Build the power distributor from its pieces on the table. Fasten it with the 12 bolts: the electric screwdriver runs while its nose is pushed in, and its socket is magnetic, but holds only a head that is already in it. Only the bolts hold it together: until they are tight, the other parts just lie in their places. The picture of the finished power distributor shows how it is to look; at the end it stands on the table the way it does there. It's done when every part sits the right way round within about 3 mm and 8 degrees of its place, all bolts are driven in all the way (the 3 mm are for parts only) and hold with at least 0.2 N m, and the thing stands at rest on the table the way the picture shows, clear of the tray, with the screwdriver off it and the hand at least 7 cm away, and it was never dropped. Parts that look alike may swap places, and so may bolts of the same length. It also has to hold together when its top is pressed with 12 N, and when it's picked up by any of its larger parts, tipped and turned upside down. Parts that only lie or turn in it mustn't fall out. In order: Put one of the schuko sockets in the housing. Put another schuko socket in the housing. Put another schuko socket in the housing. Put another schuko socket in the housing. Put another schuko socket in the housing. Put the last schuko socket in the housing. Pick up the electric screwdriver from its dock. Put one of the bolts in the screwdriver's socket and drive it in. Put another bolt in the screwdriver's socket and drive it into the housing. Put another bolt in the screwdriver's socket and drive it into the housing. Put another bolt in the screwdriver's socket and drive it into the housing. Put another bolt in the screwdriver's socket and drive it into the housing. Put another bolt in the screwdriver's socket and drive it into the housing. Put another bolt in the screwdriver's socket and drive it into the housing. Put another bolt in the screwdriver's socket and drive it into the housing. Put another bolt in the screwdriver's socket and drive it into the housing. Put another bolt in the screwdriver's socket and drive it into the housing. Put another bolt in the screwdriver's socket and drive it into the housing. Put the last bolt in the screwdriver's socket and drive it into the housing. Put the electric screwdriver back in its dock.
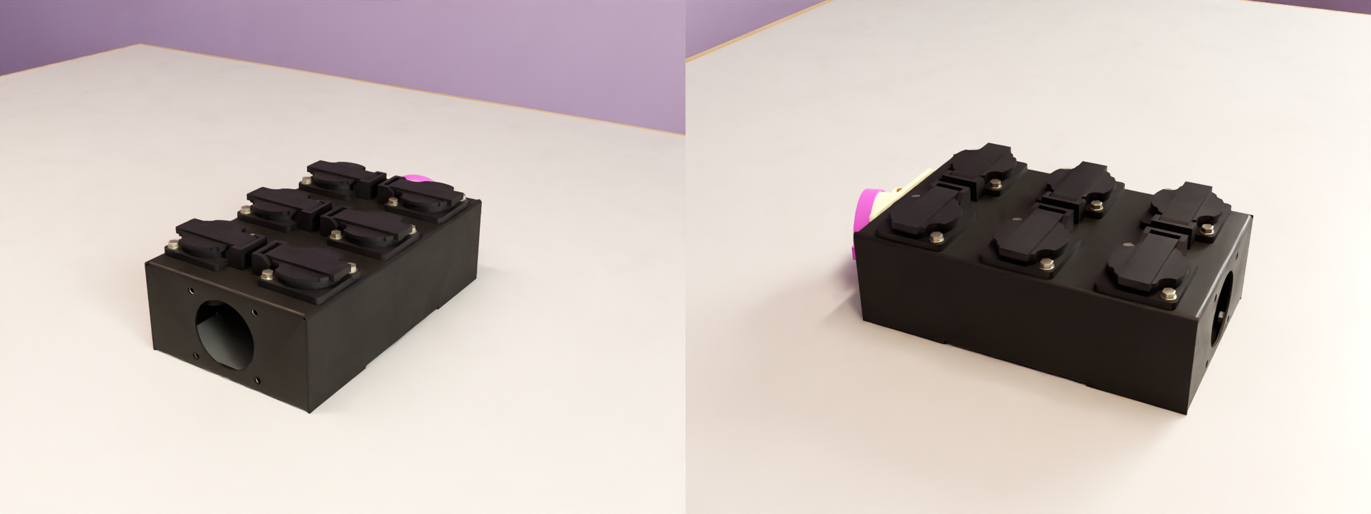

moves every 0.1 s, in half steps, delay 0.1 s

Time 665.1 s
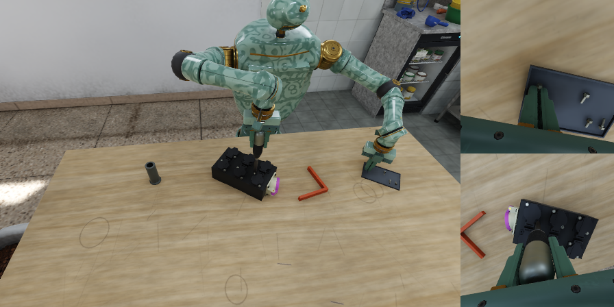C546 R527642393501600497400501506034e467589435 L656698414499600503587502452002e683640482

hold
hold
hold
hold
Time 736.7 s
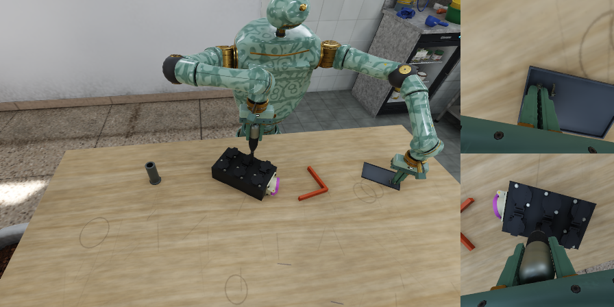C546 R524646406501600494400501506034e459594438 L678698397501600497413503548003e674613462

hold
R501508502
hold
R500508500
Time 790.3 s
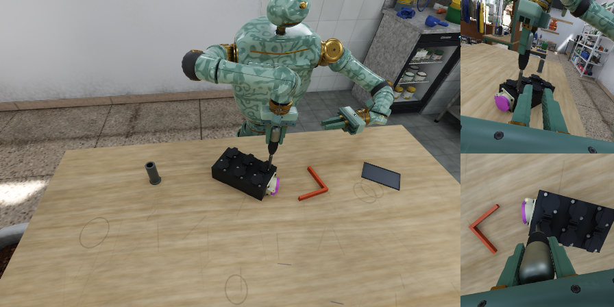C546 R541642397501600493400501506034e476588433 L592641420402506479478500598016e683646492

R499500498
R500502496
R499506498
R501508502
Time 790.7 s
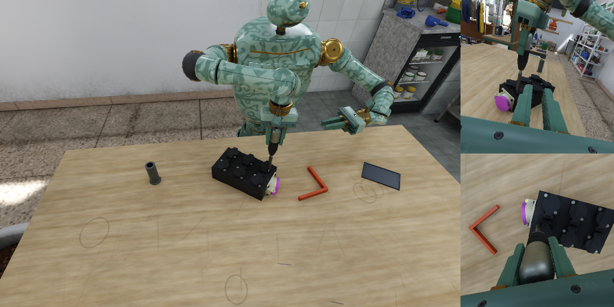C546 R541643396501600493400501506034e476589432 L592641420402506479478500598016e683646492

R499508503
R499510503
R501510502
R501510502
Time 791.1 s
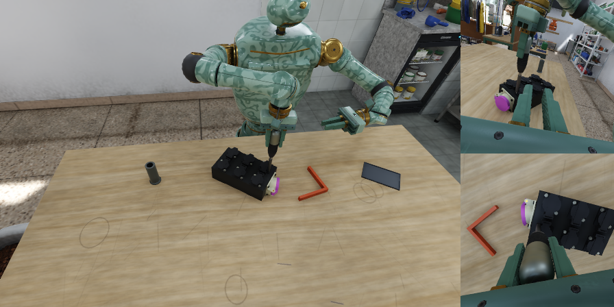C546 R541645396501600492400501507034e476590432 L592641420402506479478500598016e683646492

R501512502
hold
R498506501
R498506501
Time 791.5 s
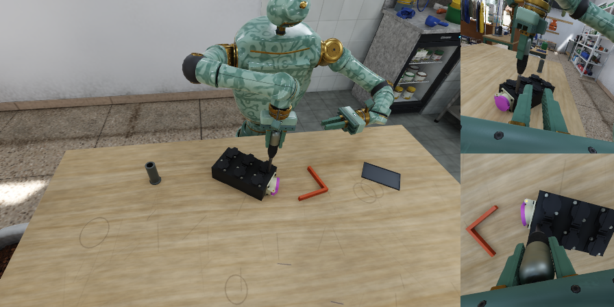C546 R541646396500600492400501506034e476590432 L592641420402506479478500598016e683646492

hold
R500508500
R500508500
hold
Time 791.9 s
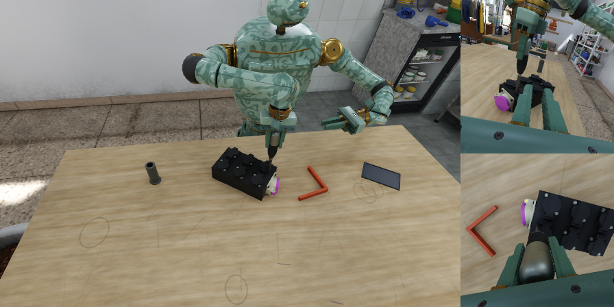C546 R541646396500600492400501506034e476590432 L592641421402506479478500598016e683646492

hold
R499508503
hold
R500508500
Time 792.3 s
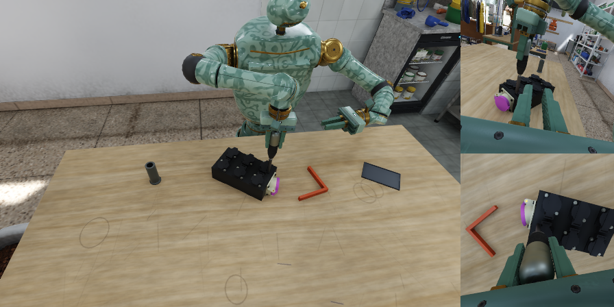C546 R541646396501600492400501506034e476591432 L592641421402506479479500598016e683646492

R500508500
hold
hold
R498508501
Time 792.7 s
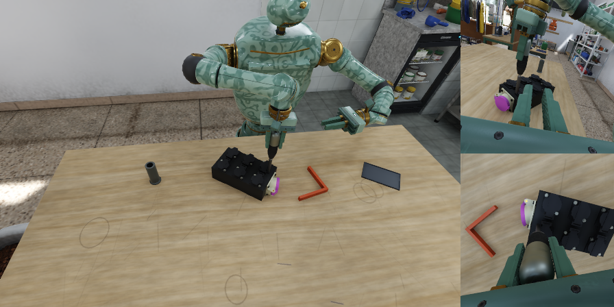C546 R541647396500600492400501506034e476591432 L592641421402506479478500598016e683646492

hold
R500508500
R500508500
hold
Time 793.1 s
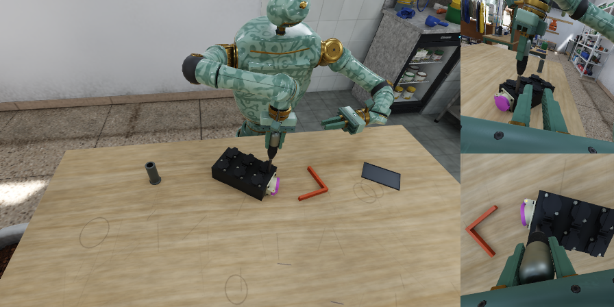C546 R541647396500600492400501506034e476591432 L592641421402506479478500598016e683646492

R498508501
hold
R501510502
hold
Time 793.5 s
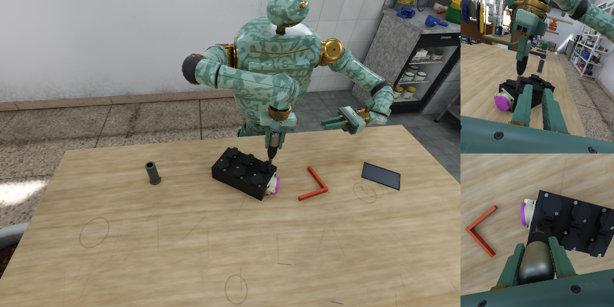C546 R541647396500600492400501506034e476591432 L592641421402506479478500598016e683646492

R500508500
hold
R498508501
hold
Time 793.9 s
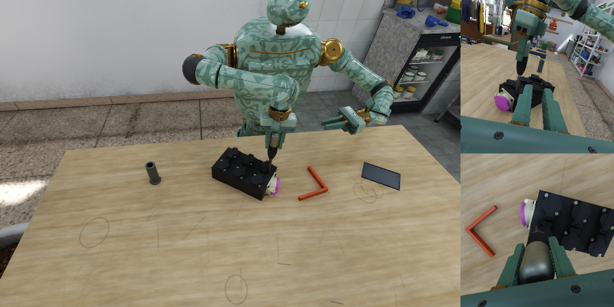C546 R541647396501600492400501506034e476591432 L592641421402506479478500598016e683646492

hold
R500510500
hold
hold
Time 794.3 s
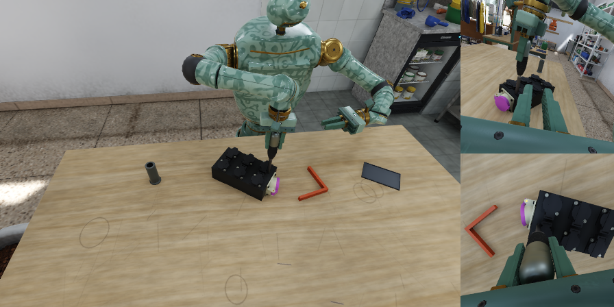C546 R541647396500600492400501506034e476591432 L592641421402506479478500598016e683646492

hold
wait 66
R498496501
R498478501
R492456501
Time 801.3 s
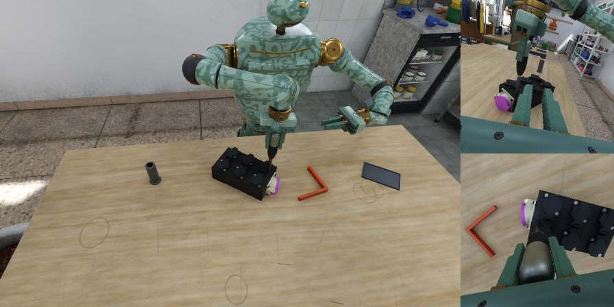C546 R541646396501600492400501506034e476590432 L592641420402506479478500598016e683646492

R482432503
R455438507
R426462508
R403484506
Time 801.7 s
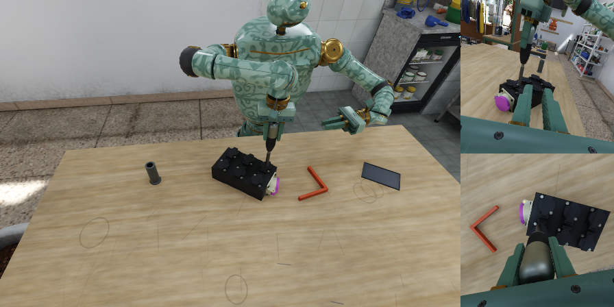C546 R534635397501600492400501506034e469585437 L593641421402506479478500598016e683646492

R399492505500500500500
R400494507
R400494507
R400496507
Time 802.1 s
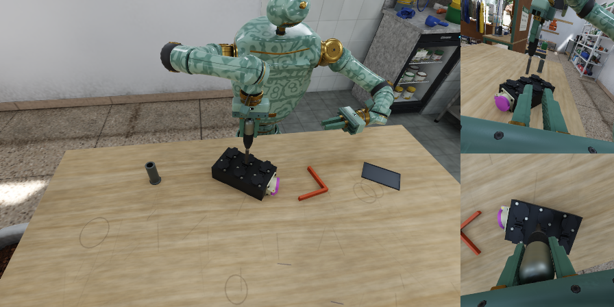C546 R510634398501600492400502506034e452586445 L592641420402506479478500598016e683646492

R399496505
R399494505
R398492504
R398492504
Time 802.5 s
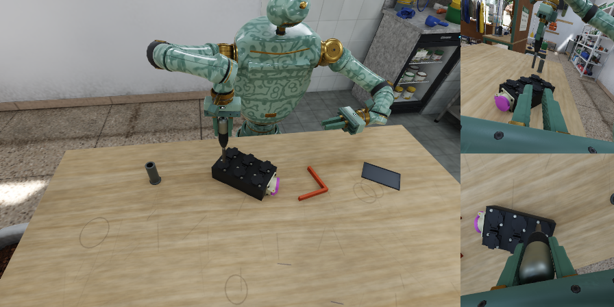C546 R491633399501600492400502506034e440589456 L592641420402506479478500598016e683646492

R398494504
R399494505
R400494507
R400496507
